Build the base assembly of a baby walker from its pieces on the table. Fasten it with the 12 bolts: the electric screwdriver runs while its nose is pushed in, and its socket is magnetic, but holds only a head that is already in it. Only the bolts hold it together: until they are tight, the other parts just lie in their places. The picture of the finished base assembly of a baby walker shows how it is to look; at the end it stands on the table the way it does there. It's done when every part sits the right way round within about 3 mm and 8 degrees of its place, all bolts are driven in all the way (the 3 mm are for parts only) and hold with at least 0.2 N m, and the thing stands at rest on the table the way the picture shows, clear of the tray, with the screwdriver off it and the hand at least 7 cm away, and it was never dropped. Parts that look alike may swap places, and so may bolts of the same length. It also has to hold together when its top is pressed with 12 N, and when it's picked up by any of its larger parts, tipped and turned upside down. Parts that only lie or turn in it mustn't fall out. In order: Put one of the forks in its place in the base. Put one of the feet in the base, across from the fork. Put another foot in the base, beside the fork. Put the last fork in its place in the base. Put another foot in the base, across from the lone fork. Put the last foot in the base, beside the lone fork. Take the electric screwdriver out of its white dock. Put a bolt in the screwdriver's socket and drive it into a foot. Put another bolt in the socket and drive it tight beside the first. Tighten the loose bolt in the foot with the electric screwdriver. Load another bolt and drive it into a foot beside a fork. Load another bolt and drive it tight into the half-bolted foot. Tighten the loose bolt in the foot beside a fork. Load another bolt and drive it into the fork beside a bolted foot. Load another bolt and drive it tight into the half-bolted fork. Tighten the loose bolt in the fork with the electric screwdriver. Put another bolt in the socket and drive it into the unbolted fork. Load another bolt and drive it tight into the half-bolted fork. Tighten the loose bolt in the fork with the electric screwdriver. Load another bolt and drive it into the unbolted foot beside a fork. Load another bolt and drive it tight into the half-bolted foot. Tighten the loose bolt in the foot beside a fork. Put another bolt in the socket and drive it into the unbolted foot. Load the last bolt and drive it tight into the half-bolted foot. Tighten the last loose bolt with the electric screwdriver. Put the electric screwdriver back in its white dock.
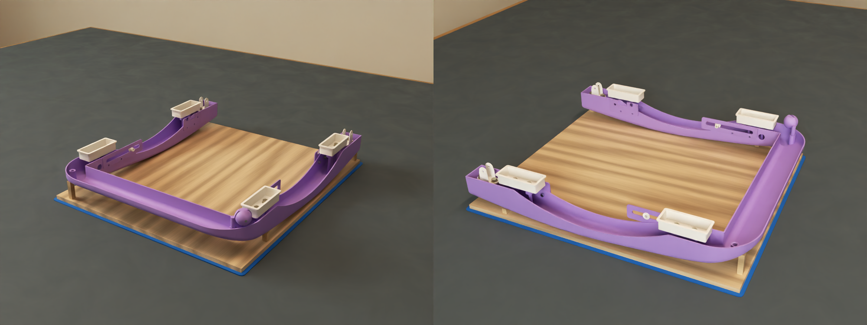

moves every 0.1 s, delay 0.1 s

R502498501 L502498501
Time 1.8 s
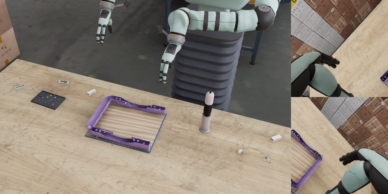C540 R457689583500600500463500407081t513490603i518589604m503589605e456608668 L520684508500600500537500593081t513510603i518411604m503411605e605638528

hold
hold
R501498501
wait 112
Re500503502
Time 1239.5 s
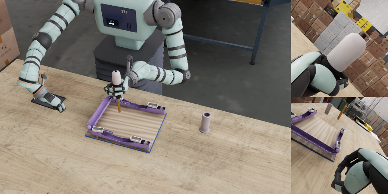C540 R404756533514598515587495451000t514534590i517542592m505537555e376710608 L462715521405501468468495595000t513469602i517463603m504465601e547751596

R482505520498482500500
R483504520498483500500
R483504521498483501500
R482505521498482501500
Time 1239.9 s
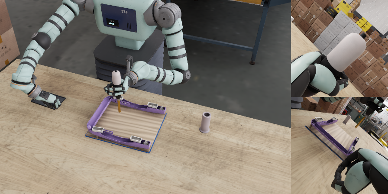C540 R396759541510598514597493477000t514534590i517542592m505537555e374711609 L462715521405501468468495595000t513469602i517463603m504465601e547751596

R482506521498482500500
R483506521498482500500
R483505520497482500500
R483505520497483501500
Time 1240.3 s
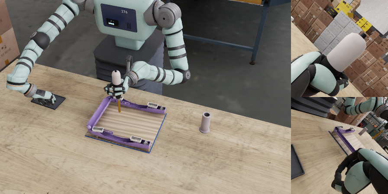C540 R388762550506599512600493505000t514534590i517542592m505537555e372711611 L462715521405501468468495595000t513469602i517463603m504465601e547751596

R483505520498483501500
R484505520498482500500
R484505520498482500500
R483506520498483501500
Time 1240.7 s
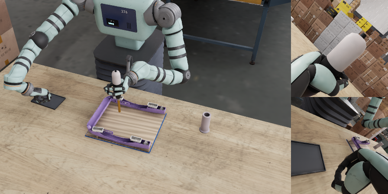C540 R380765558503600509595494531000t514534590i517542592m505537555e370712614 L462715521405501468468495595000t513469602i517463603m504465601e547751596

R483507520497483501500
R482508520497482500500
R482508520498482500500
R483508520498483500500
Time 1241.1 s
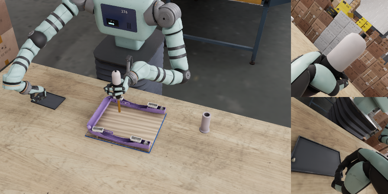C540 R372769566501600505583496556000t514534590i517542592m505537555e367713618 L462715521405501468468495595000t513469602i517463603m504465601e547751596

R484507519497483500500
R485507519498485501500e491500510
R487506516498489501500
R490504512499492500500
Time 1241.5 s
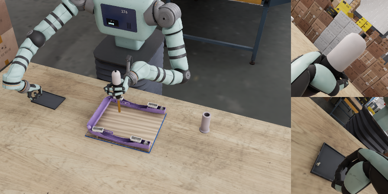C540 R364774575500600501565499576000t514534590i517542592m505537555e362715625 L462715521405501468468495595000t513469602i517463603m504465601e547751596

R494502508500495500500
R497501505
hold
hold
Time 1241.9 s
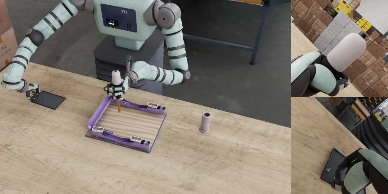C540 R361775578500600500560500580000t514534590i517542592m505537555e362715626 L462715521405501468468495595000t513469602i517463603m504465601e547751596

Lt506482493
hold
hold
Lt505483494
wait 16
R500499503
R499500505
R498501506499500500500
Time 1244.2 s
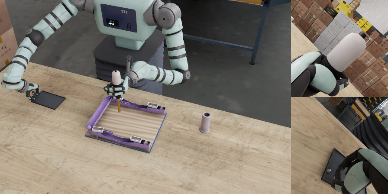C540 R361775578500600500560500580000t514534590i517542592m505537555e361715626 L462715521405501468468495595000t513469602i517463603m504465601e547751596

R496501508
R495502510
R496503510
R497503508
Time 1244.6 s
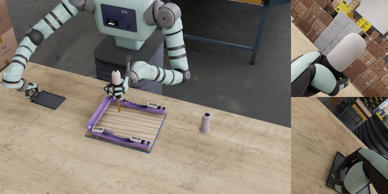C540 R359777581500600500560500580000t514534590i517542592m505537555e360716629 L462715521405501468468495595000t513469602i517463603m504465601e547751596

R498502505
R499502503
R500502501
R501501500
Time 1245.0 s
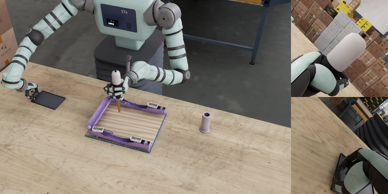C540 R358779583500600500560500580000t514534590i517542592m505537555e360718631 L462715521405501468468495595000t513469602i517463603m504465601e547751596

R502500500
R503499500
R503498499
R503498499
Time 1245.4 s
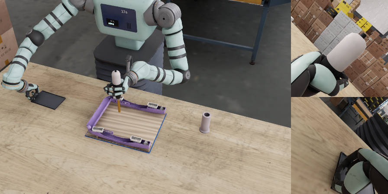C540 R358779582500600500560500580000t514534590i517542592m505537555e360718631 L462715521405501468468495595000t513469602i517463603m504465601e547751596

R503498499
R503498499
R503498499
R503499499
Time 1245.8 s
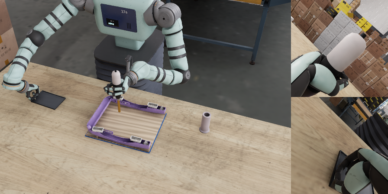C540 R359779581500600500560500580000t514534590i517542591m505537555e361718630 L462715521405501468468495595000t513469602i517463603m504465601e547751596

R503499500
R503499500
R503499499
R503499498
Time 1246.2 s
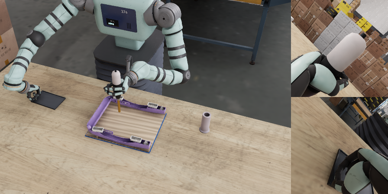C540 R360780581500600500560500580000t514534590i517542591m505537555e362718629 L462715521405501468468495595000t513469602i517463603m504465601e547751596

R503499499 Lt505482493
R503499499
R503500500
hold
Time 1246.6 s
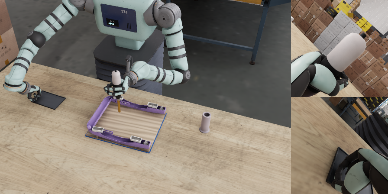C540 R361780580500600500560500580000t514534590i517542591m505537555e362719628 L462715521405501468468495595000t513469602i517463603m504465601e547751596

R501498501
R501497501 L500498501
R501496501
R501495501t501502499i500499499m500500501
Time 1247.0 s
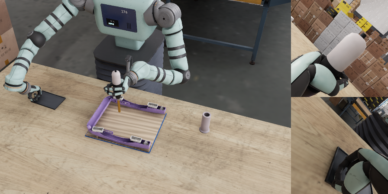C540 R362780580500600500560500580000t514534590i517542591m505537555e362719628 L462715521405501468468495595000t513469602i517463603m504465601e547751596

R501494501t500498500i499504500m500500504
R501492502t500495500i499508500m500500505
R501491502i499508501m500501504
R500492501m500500502
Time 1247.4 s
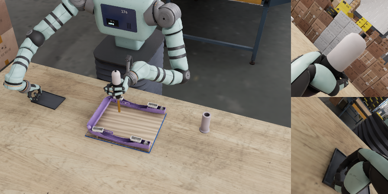C540 R362778580500600500560501580000t514531590i516547591m505537559e361718629 L462715521405501468468495595000t513469602i517463603m504465601e546751596

R500493501t500498500m500500502
Rm500499502
R501497501
hold
